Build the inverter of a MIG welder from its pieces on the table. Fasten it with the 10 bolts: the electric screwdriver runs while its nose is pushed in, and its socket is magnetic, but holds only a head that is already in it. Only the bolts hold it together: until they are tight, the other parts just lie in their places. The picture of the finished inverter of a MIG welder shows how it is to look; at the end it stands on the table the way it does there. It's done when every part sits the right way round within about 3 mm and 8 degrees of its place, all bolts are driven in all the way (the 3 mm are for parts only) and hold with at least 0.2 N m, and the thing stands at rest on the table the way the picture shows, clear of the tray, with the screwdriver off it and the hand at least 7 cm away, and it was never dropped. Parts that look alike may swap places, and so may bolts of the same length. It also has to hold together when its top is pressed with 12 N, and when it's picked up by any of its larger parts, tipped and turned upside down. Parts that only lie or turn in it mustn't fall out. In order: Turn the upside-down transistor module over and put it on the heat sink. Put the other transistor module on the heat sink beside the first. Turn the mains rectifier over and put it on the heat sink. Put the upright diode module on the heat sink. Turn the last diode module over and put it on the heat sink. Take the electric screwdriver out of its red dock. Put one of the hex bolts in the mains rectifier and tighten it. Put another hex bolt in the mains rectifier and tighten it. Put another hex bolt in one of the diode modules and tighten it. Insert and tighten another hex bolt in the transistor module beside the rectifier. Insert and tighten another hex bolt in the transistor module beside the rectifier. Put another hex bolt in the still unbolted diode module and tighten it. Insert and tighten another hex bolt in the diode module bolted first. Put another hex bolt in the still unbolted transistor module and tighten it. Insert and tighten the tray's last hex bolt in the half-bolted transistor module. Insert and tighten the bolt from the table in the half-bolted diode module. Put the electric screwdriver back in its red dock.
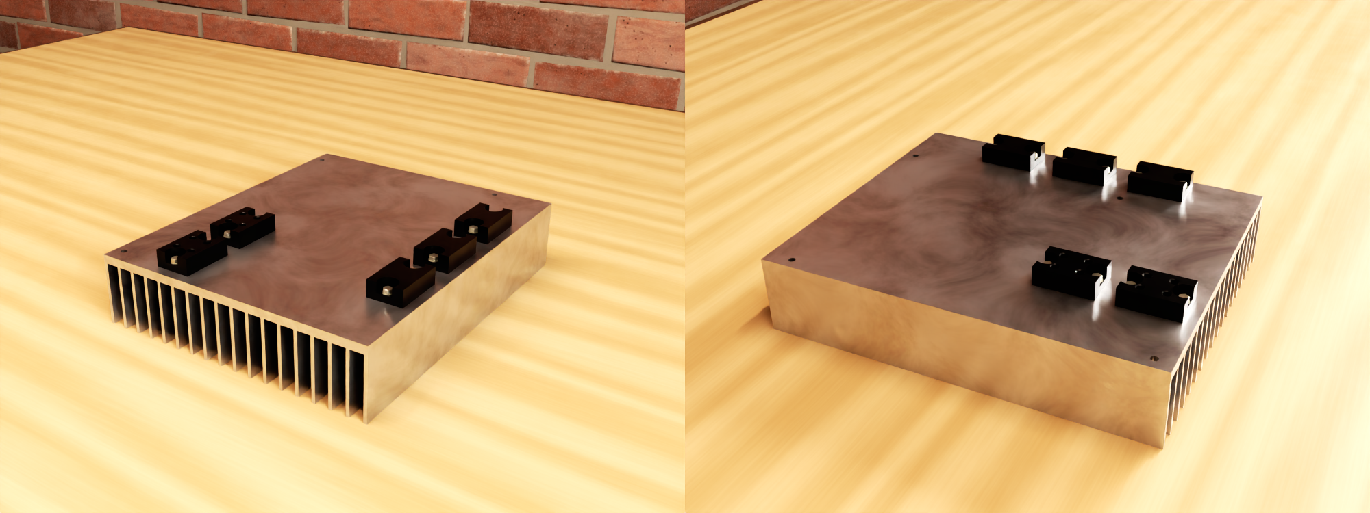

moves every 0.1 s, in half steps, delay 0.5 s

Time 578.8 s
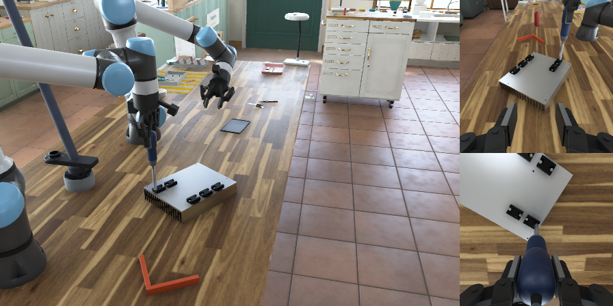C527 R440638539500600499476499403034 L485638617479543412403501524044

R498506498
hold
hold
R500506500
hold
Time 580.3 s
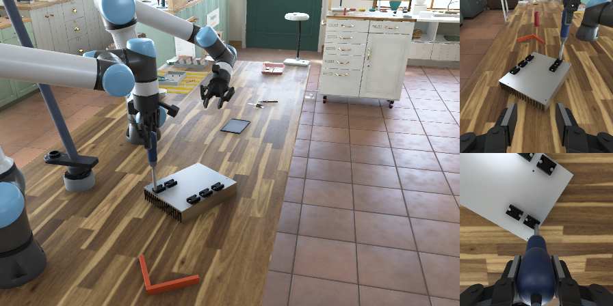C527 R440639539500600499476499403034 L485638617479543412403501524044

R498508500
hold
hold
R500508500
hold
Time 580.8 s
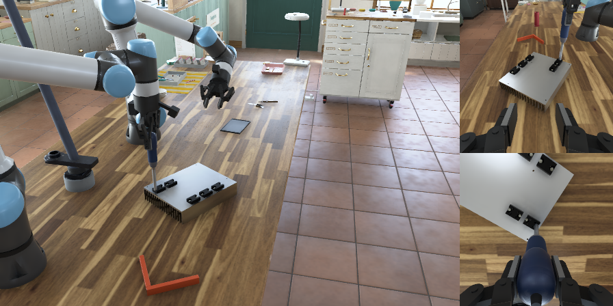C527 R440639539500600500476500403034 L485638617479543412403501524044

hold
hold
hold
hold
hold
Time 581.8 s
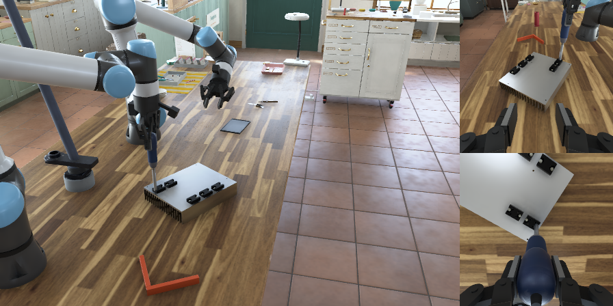C527 R440640539500600499476499403034 L485638617479543412403501524044

hold
hold
hold
hold
hold
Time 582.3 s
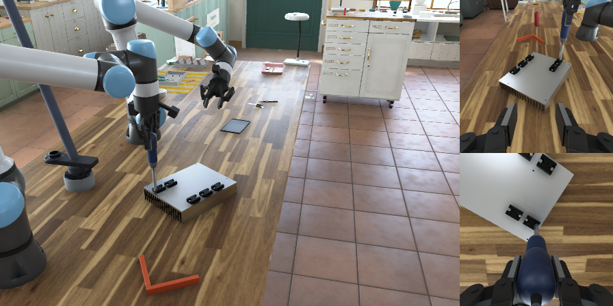C527 R440640539500600499476499403034 L485638617479543412403501524044

hold
hold
hold
hold
hold
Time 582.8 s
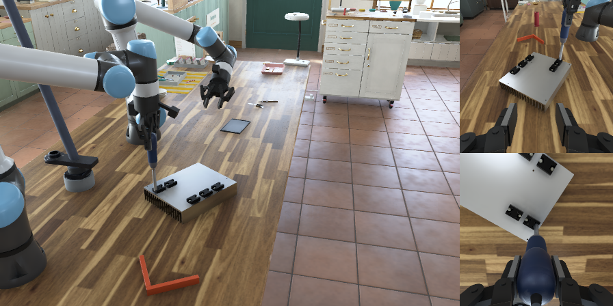C527 R440640539500600499476499403034 L485638617479543412403501524044

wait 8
R500502500
R500494500
R500482498
R499470494
R497464477
R496470456
R495478433
R493482412
R492486400
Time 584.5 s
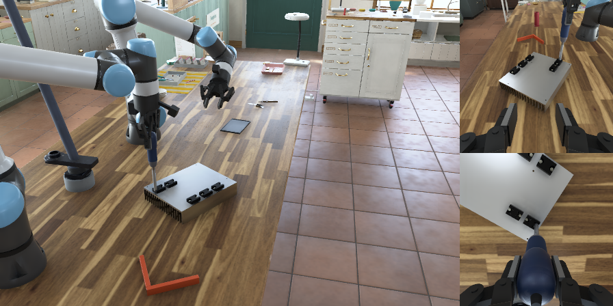C527 R440638539500600499476499403034 L485638617479543412403501524044

R492490392
R494490392
R495488394
R495488394
R498488393
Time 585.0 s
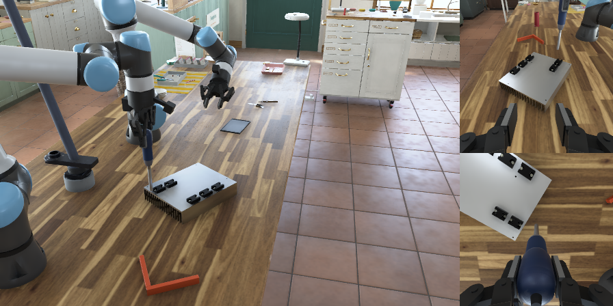C527 R438631525500600500476500403034 L485638617479543412403501524044

R496488392
R496486392
R494486390
R495486386
R496486388
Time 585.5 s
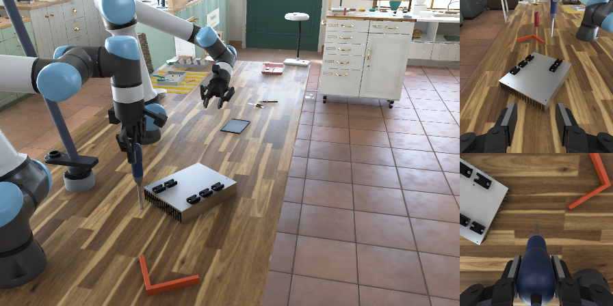C527 R436628495500600500476500403034 L485638617479543412403501524044

R498486389
R496486390
R494486392498500500500
R494488392
R496490388
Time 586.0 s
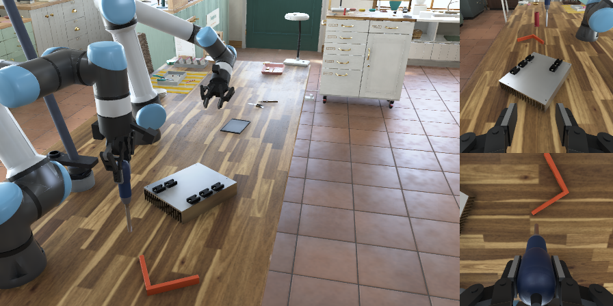C527 R434625466500600500476500403034 L485638617479543412403501524044

R496490388
R495490388
R494492390
R494492390
R493492394
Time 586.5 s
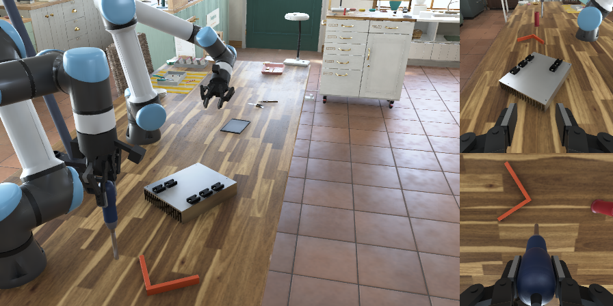C527 R433622436500600500476500403034 L485638617479543412403501524044

R493492404
R494494417
R495496433
R495502458
R499506477
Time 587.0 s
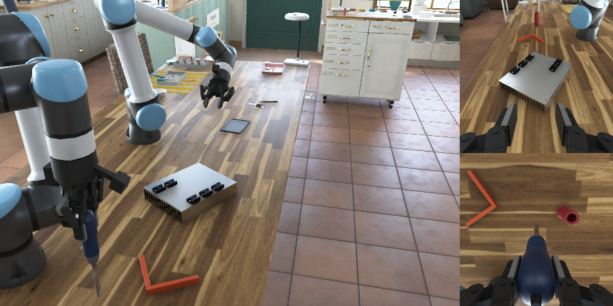C527 R431620406499600500476500403034 L485638617479543412403501524044

hold
R500500498
hold
hold
hold
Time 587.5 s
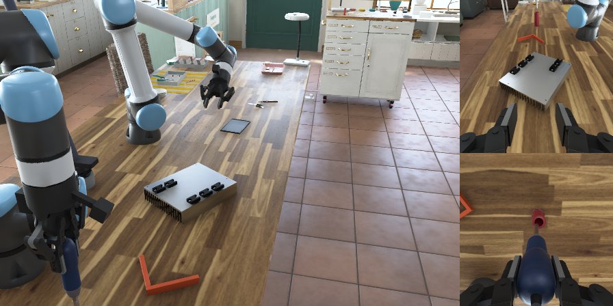C527 R429619386499600500476500403034 L485638617479543412403501524044

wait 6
R500504500
R500510500
R500524500
R498540498
R498554498
R500560500
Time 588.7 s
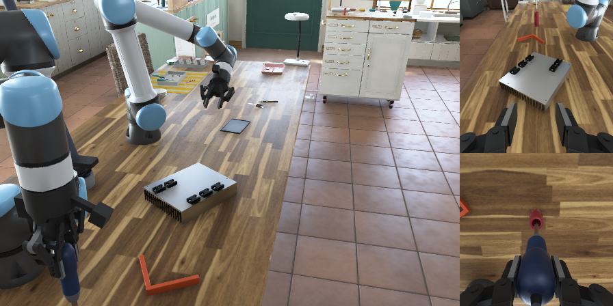C527 R429620385499600499476499403034 L485638617479543412403501524044

R500562502
R499564504
R499558504
R500548502
R502536500
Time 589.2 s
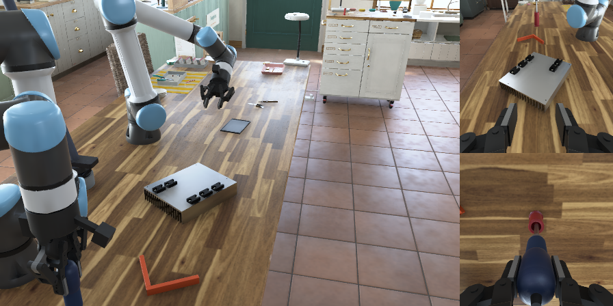C527 R429631385499600500476500403034 L485638617479543412403501524044

R502524500
R502514500
R500510500
R500508500
R502508500500500500526
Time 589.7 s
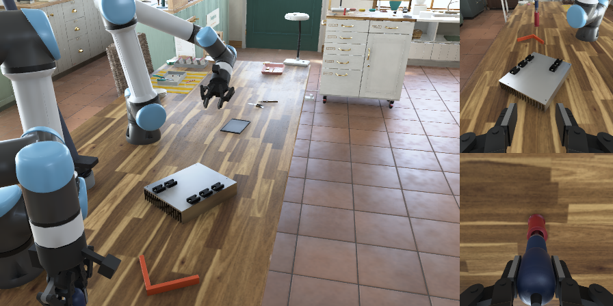C527 R429646385499600500476499403034 L485638617479543412403501524044

R502508500
hold
hold
hold
R500496500
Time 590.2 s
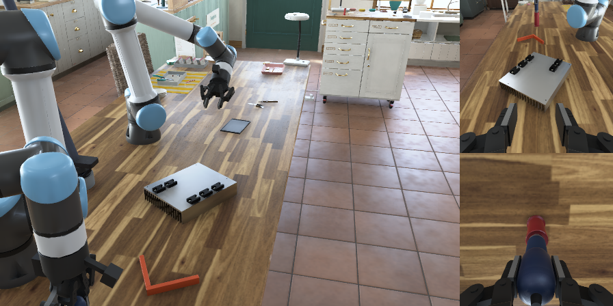C527 R429650385498600499476499403034 L485638617479543412403501524044

R500490500
R500476502
R500460502
R500442500
R500432498
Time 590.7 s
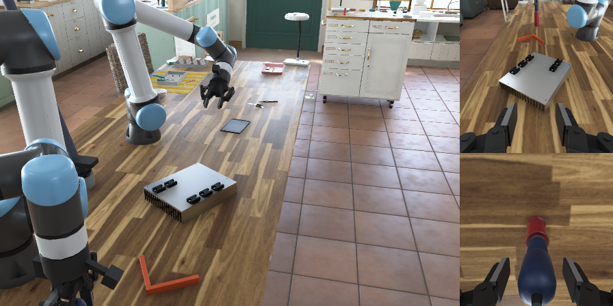C527 R429651385498600499476499403060 L485638617479543412403501524044

R500434498
R500444498
R500458498
R500476500
R500488500
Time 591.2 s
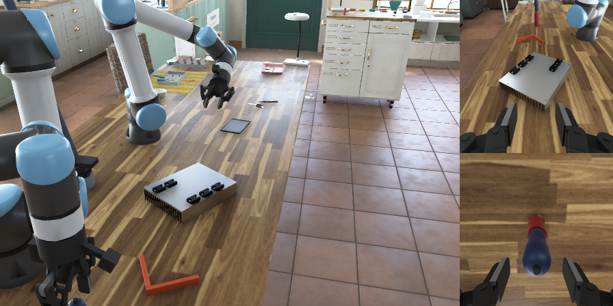C527 R429640385499600499476498403060 L485638617479543412403501524044

hold
hold
hold
hold
hold
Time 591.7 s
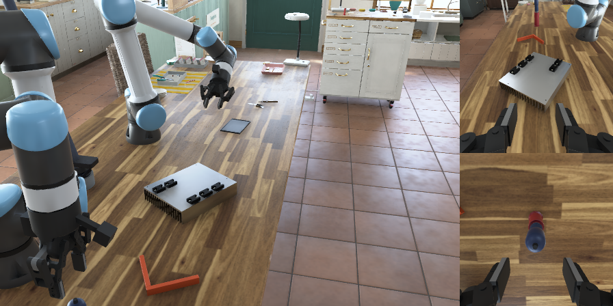C527 R429629385499600499476499403060 L485638617479543412403501524044

hold
hold
hold
hold
hold
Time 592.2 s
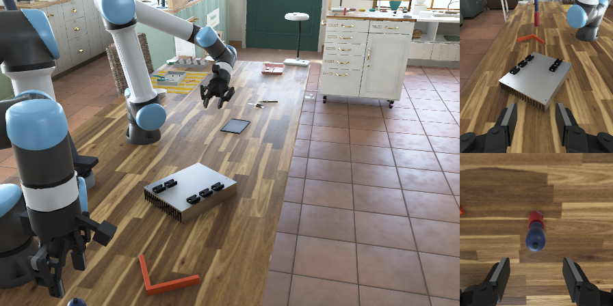C527 R429628385499600499476499403060 L485638617479543412403501524044

hold
hold
hold
hold
hold
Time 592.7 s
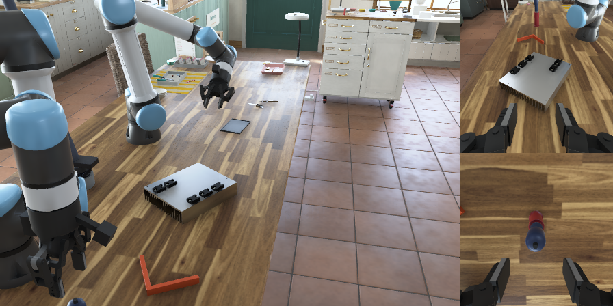C527 R429628385499600499476499403060 L485638617479543412403501524044

done
